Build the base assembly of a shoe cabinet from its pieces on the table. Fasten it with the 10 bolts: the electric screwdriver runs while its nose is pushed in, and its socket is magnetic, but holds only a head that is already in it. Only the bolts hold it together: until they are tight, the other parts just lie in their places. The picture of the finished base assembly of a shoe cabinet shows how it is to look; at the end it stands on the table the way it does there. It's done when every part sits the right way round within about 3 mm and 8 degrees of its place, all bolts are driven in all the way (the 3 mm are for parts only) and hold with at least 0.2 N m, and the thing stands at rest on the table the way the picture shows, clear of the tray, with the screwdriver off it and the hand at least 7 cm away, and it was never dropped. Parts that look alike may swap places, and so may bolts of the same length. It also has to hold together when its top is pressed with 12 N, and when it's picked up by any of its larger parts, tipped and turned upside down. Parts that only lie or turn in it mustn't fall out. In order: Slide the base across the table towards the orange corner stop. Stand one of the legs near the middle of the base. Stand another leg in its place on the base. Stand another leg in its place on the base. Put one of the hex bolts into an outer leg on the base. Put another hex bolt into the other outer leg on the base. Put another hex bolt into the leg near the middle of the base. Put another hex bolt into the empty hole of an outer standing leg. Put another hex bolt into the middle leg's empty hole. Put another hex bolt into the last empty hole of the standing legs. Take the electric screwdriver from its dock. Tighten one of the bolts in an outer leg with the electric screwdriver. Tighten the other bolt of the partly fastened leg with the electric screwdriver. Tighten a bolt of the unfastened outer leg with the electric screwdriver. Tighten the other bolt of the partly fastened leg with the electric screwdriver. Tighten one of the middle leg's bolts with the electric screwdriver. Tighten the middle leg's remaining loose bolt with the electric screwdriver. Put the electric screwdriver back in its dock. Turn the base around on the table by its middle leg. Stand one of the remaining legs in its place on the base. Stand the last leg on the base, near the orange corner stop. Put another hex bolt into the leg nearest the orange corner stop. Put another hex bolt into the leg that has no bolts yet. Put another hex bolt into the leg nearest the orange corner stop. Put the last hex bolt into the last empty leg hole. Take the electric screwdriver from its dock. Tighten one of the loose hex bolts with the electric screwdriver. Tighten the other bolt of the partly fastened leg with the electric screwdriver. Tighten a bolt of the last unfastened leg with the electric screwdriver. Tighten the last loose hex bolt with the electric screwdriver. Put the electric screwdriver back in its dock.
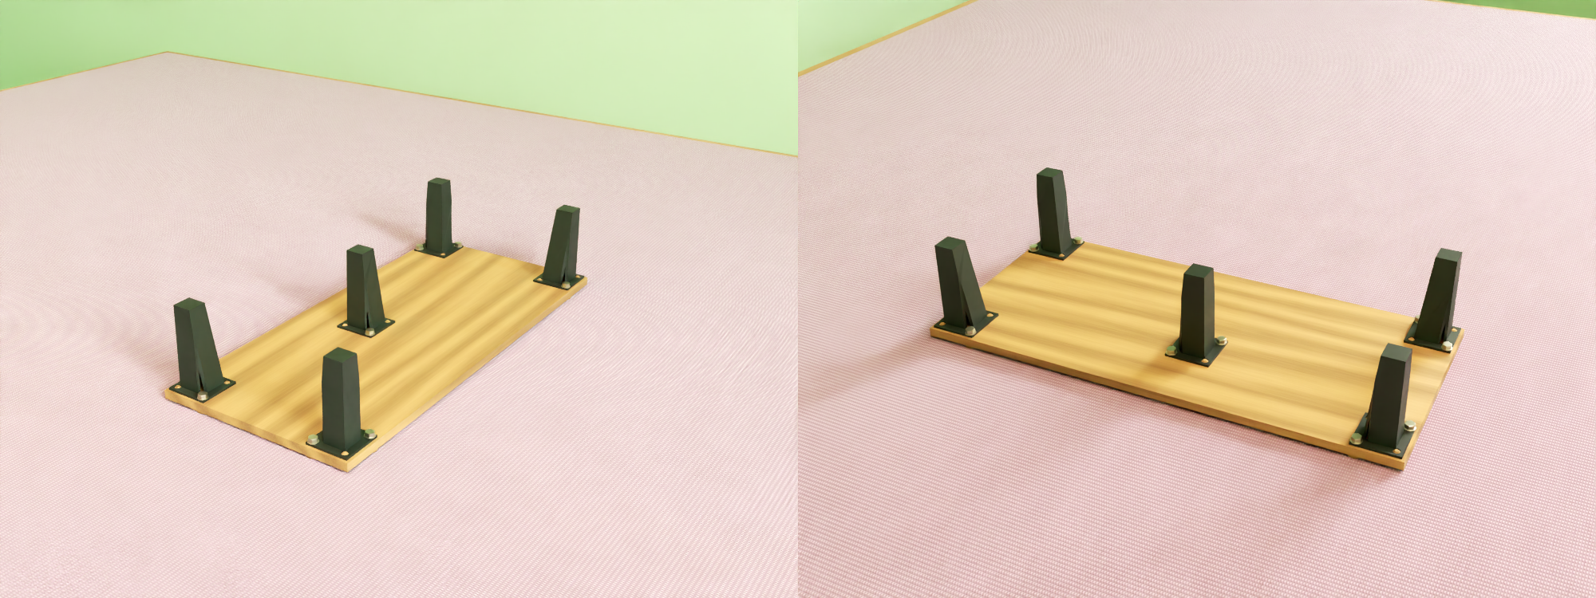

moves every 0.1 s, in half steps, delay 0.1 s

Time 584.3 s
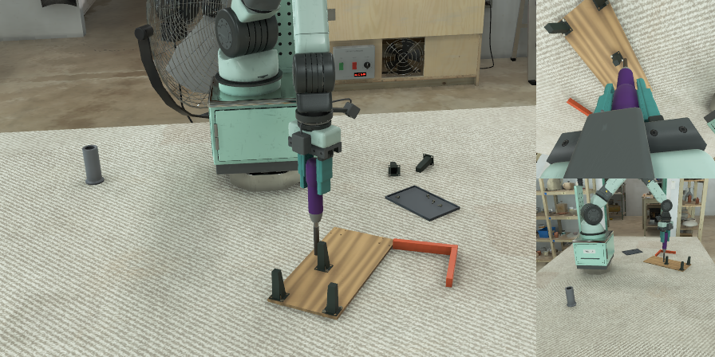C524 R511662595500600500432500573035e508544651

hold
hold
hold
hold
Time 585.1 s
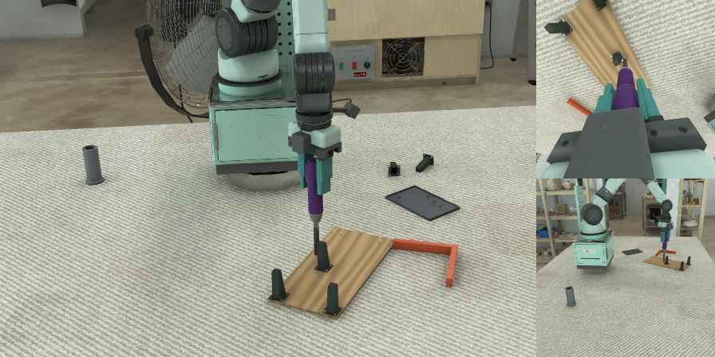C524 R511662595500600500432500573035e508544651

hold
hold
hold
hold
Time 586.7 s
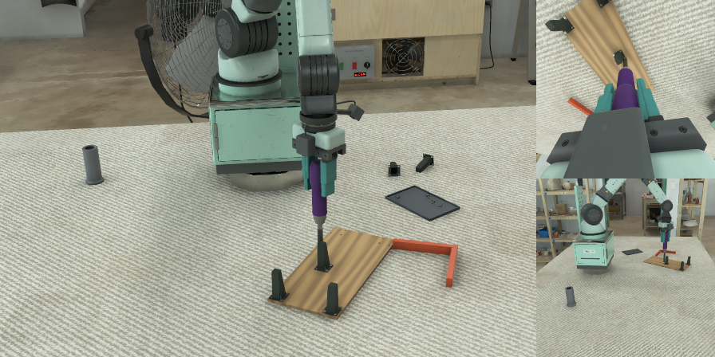C524 R513663594500600500432500573035e509545650

R500504500
R500504500
hold
R500502500
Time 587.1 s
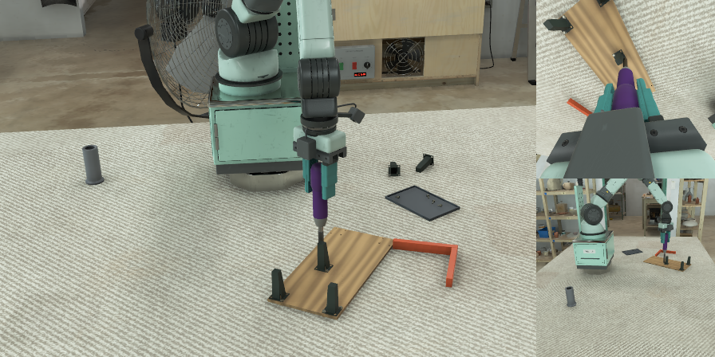C524 R513665594500600500432500573035e510546649

R500502500
R500504500
hold
R500498500
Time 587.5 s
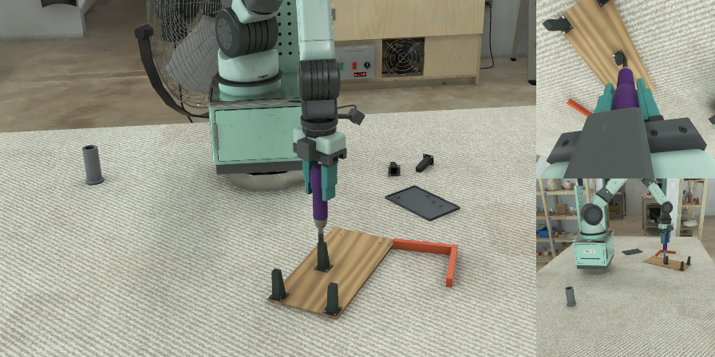C524 R513665594500600500432500573035e510546649

hold
hold
hold
hold
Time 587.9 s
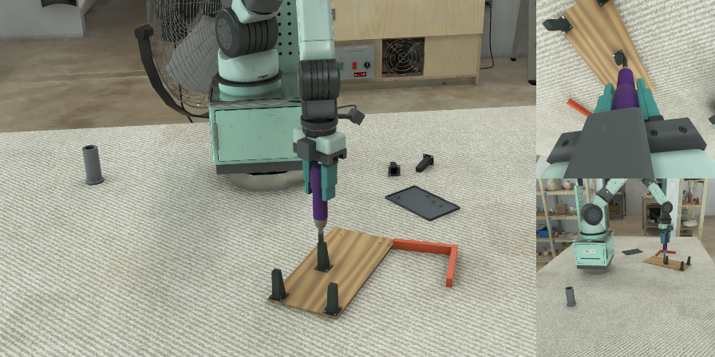C524 R513665594500600500432500573035e510546649

hold
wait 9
R498500500
R498500498
hold
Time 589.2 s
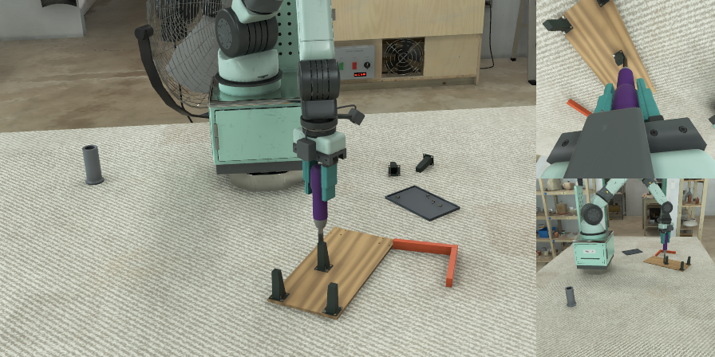C524 R513665594500600500432500573035e510546649

hold
R500502500
hold
R500504500
hold
R498506500
R498506500
R500508500
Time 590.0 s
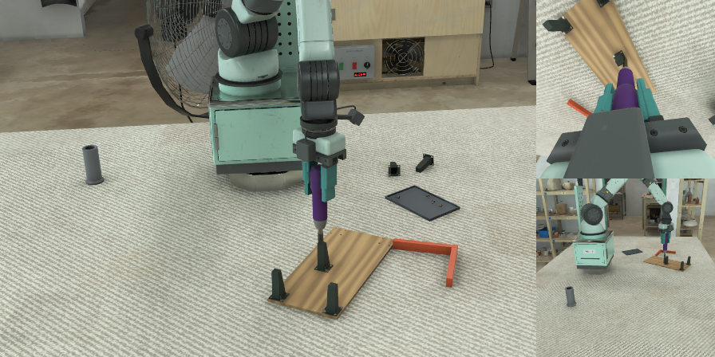C524 R513666593500600500432500573035e509547649

R500508500
R500508500
R500508500
R500508502
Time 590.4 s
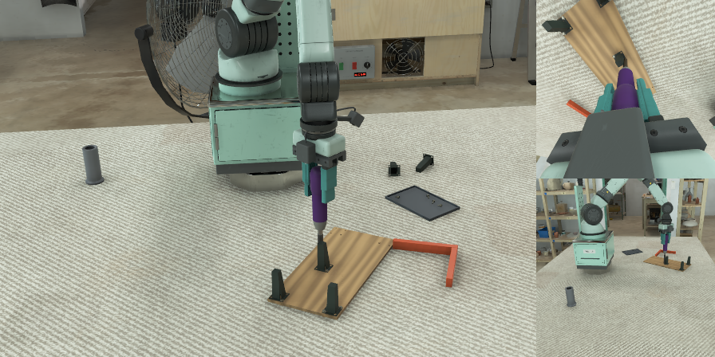C524 R513666593500600500432500573035e510547648

hold
R500508502
hold
hold
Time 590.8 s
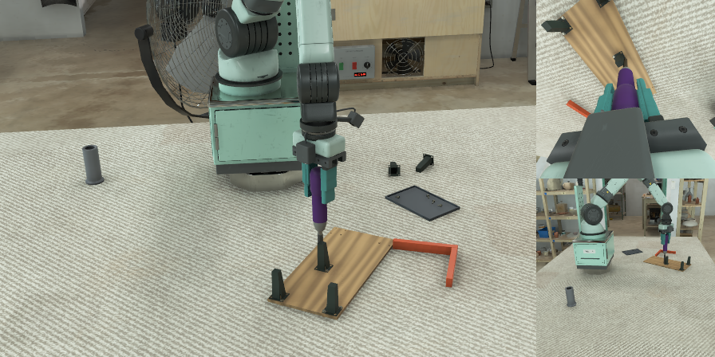C524 R513667593500600500432500573035e510547648

hold
hold
hold
hold
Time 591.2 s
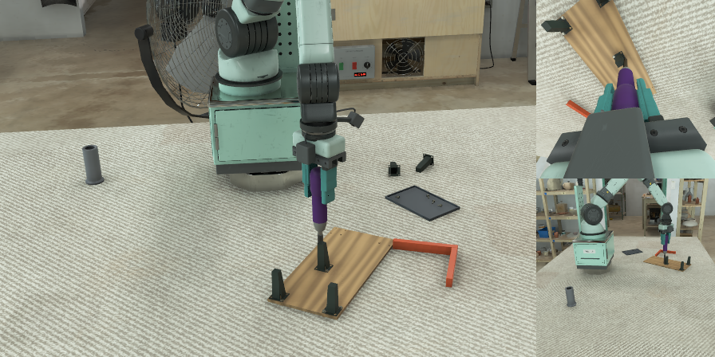C524 R513667593500600500432500573035e510547648

hold
hold
hold
hold
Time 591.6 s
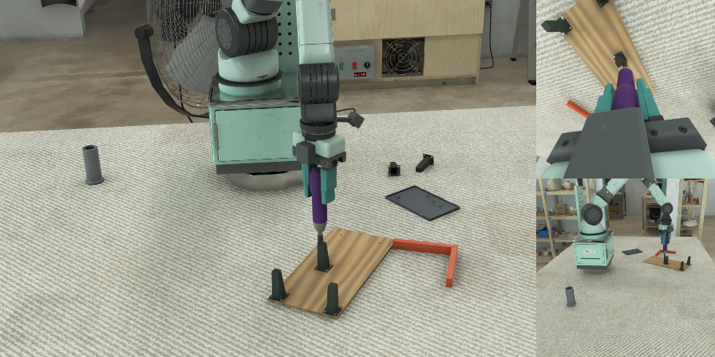C524 R513667593500600500432500573035e510547648

hold
hold
R500506502
R500508502
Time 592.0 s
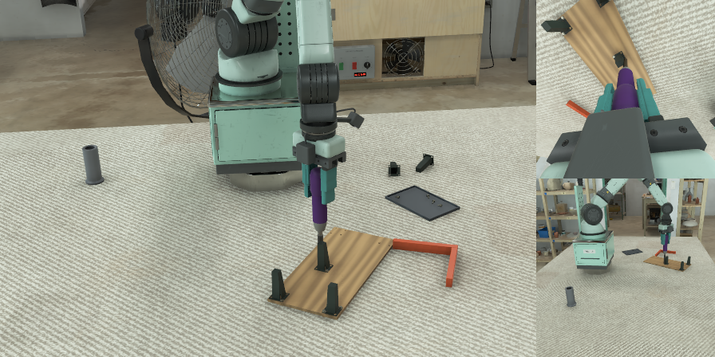C524 R513667593500600500432500573035e510547648

hold
R500508500
hold
hold
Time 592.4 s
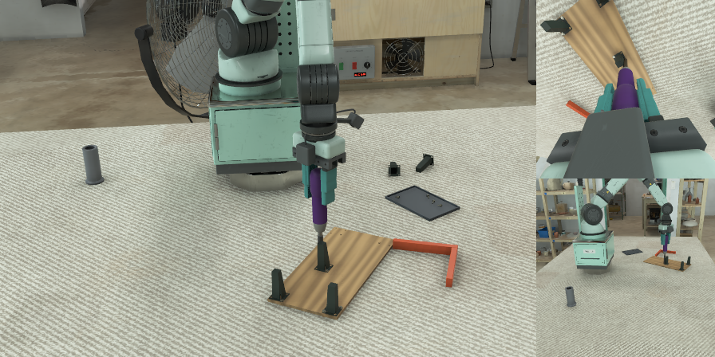C524 R513667593500600500432500573035e510548648

hold
hold
R500508502
hold
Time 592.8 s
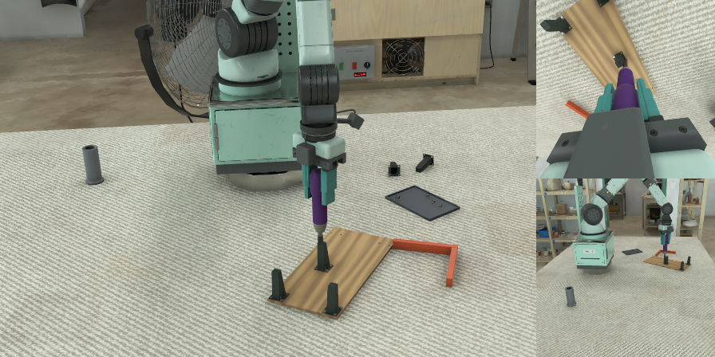C524 R513667593500600500431500572035e510548648

hold
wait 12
R500504502
R500498502
R492496509495500495500
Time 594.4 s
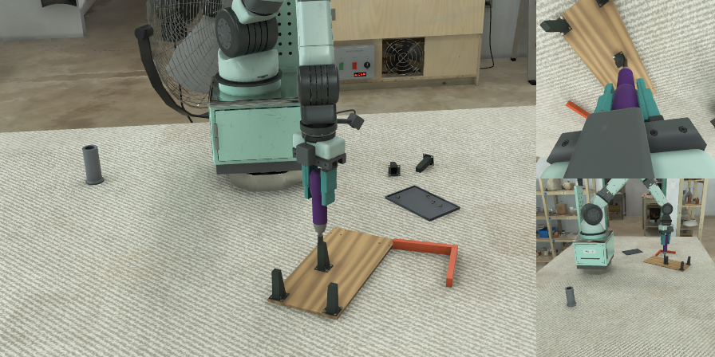C524 R513667593500600500432500573035e510548648

R476500520487500483500
R462504527480500474500
R462506529480500474500
R467508526484500479500
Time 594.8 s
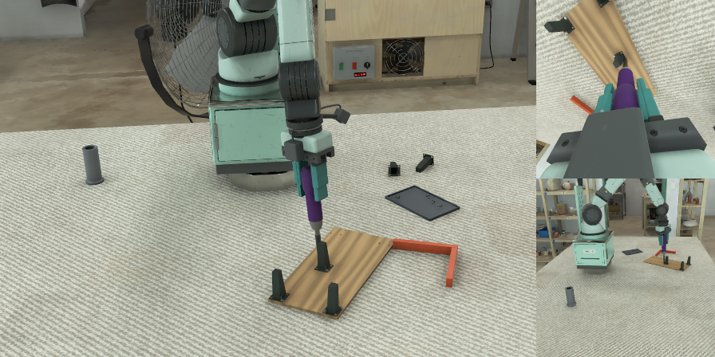C524 R509667597511599491433515572035e498542649

R469510525487500483500
R472512521489500484500
R472514521490500486500
R476510518492500488500
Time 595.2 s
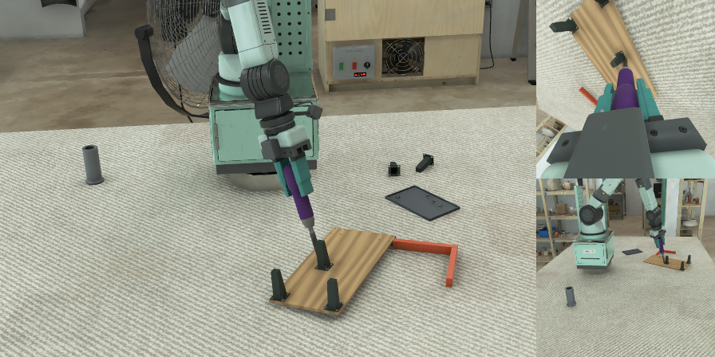C524 R503668601527594477437535569035e469541648

R488504512495500493500
R497492506
R503482505
R501480506498500498500
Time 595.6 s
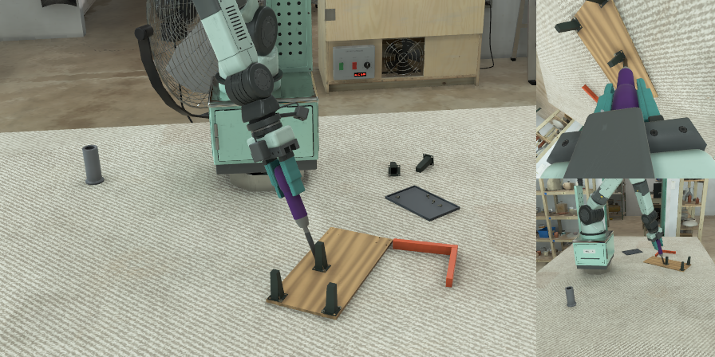C524 R500669604532591473439541568035e455544648

R499486504
hold
hold
hold
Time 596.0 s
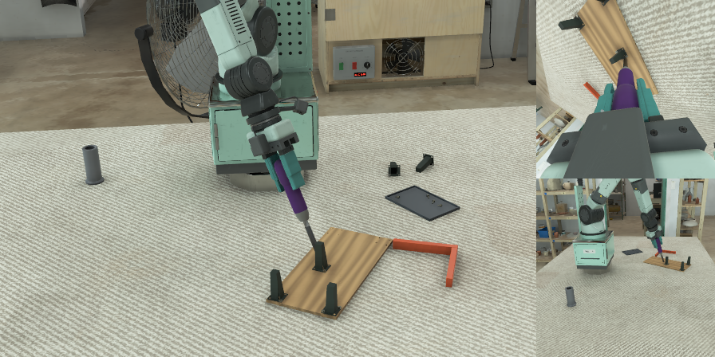C524 R500666605533590473439542567035e454542651

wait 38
R498492502
R495482505
R488460512
R478442518500504500500
R451442511502512502500
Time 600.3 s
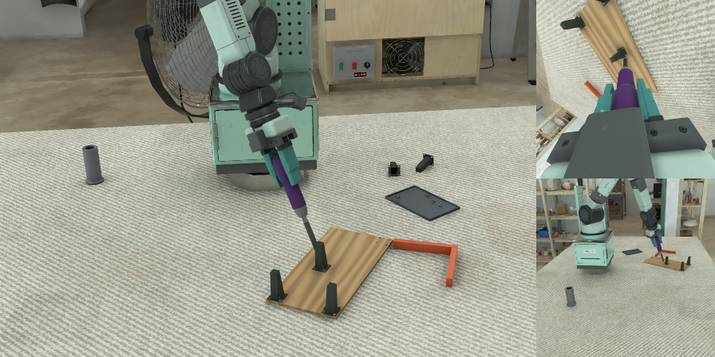C524 R499663606533590473439542567035e455539654

R421458499503520505500
R398474491505524505500
R390484491505528505500
R385488497505532507500
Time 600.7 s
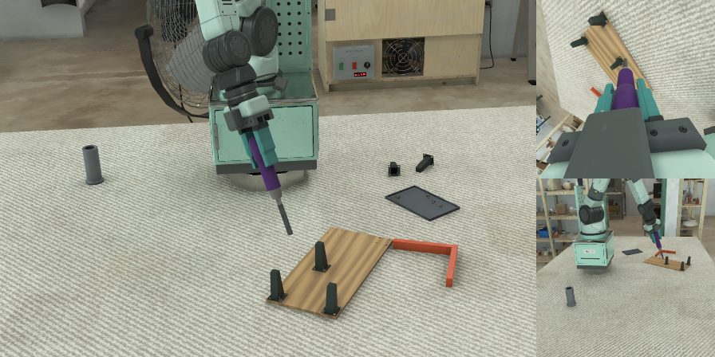C524 R485654607528592471447540575035e458531666

R387488505505532507500
R388486511505530505500
R389488518507530505500
R386488523507530505500
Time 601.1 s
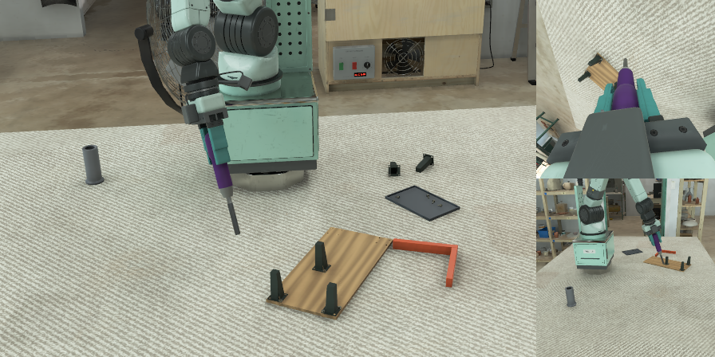C524 R462651607518594470463535586035e458529671

R387486528507530505500
R392486535507530503500
R399488540507530503500
R401490549507530503500
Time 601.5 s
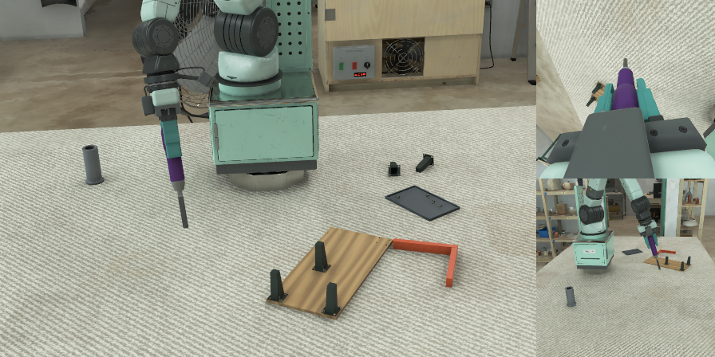C524 R439649613509596472481529594035e456528674

R402490555507530503500
R403488563508532501500
R408488568508532501500
R409486572508530501500
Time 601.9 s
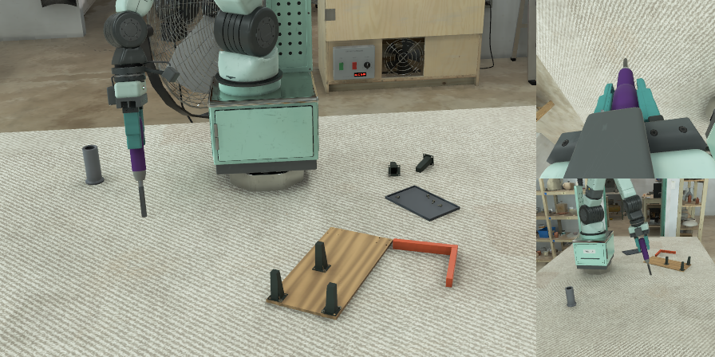C524 R419647624502597476502524597035e454527677

R411486575508530500500
R418488578508528500500
R423488587508530500500
R432488589508530500500
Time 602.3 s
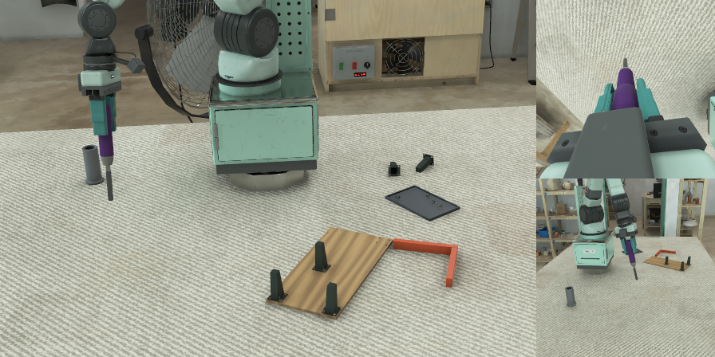C524 R401645639497598482522518596035e450528680

R438488590508530500500
R444488593508528500500
R446488602507530497500
R450490603507530497500
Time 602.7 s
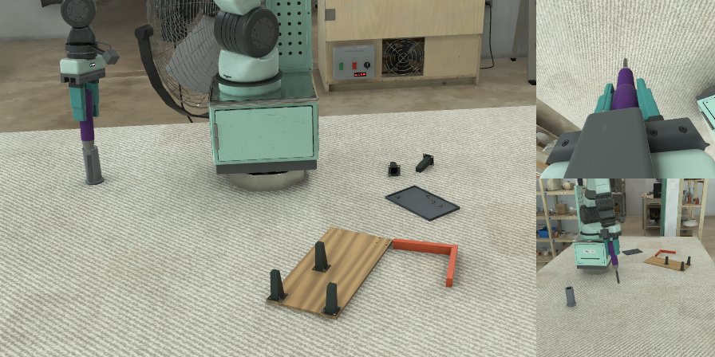C524 R388642658495599488542513590035e447528683

R456490606507530497500
R466490606507528497500
R469486608507528495500
R475486611507528495500
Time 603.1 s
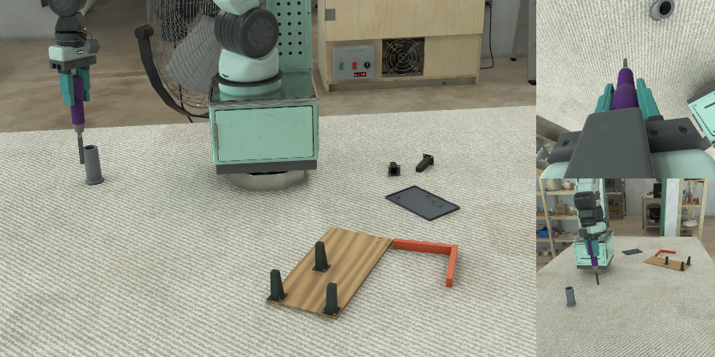C524 R379641679495600493560508580035e444528687

R481488610507528495500
R490490598507526495500
R494490584505522495500
R497498558503516496500
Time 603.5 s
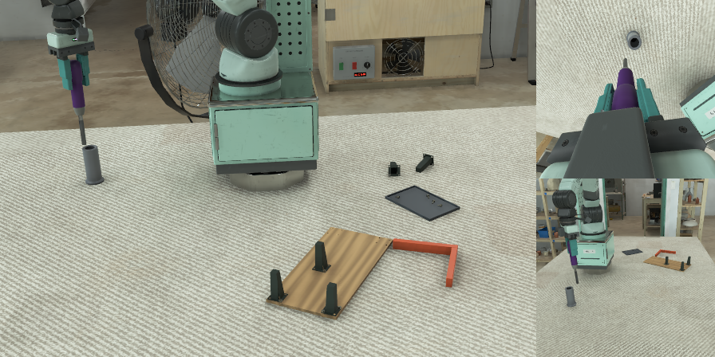C524 R375638701498600499574502567035e440529691

R499510528
R501516506502502500500
R502512500
R500506498
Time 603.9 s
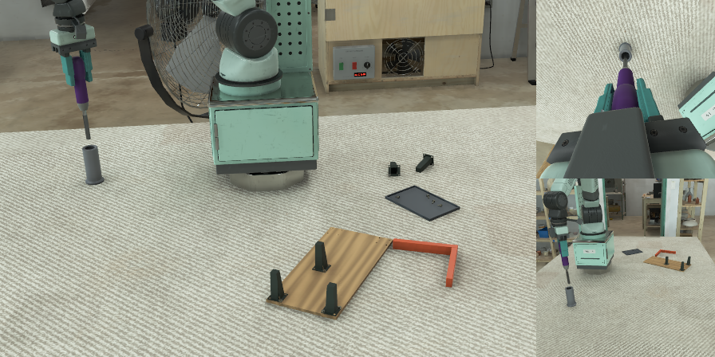C524 R375640709500600500579500561035e437530692

hold
hold
hold
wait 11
R499506504
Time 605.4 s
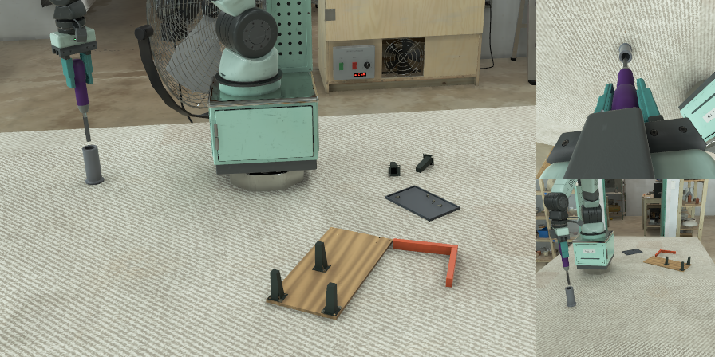C524 R375641709500600500579500561035e437530692

R501516506
R501534504
R502546502
R502556502
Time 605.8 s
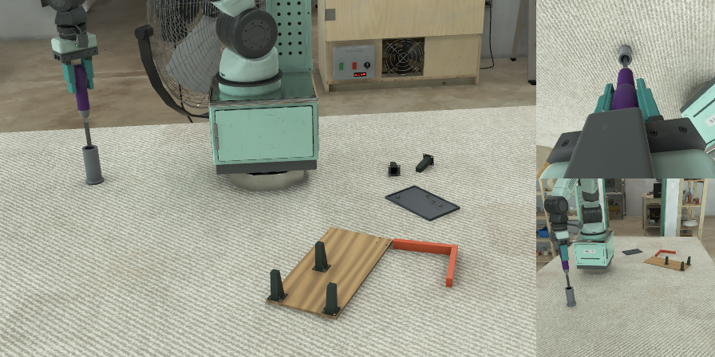C524 R375646710500600500579500561035e434532692

R502558500
R502558500
R500554500
R498546500
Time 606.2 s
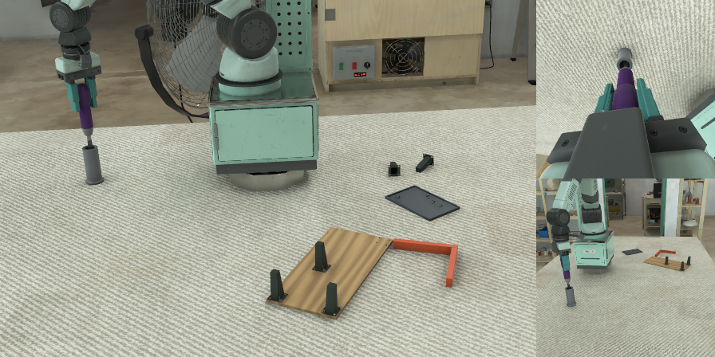C524 R376658710500600501579500561035e427536691

R498538500
R500528500
R500520500
R500512500
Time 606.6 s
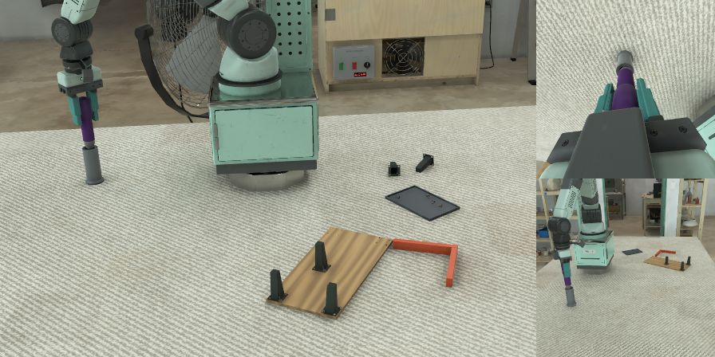C524 R375666710500600501579500561035e421541691

R500508500
hold
R502502502
hold
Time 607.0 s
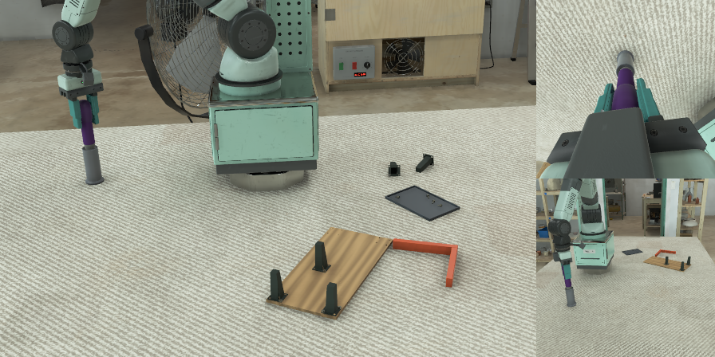C524 R375667710499600500579501561035e419542692

hold
hold
R502502502502500498521
hold
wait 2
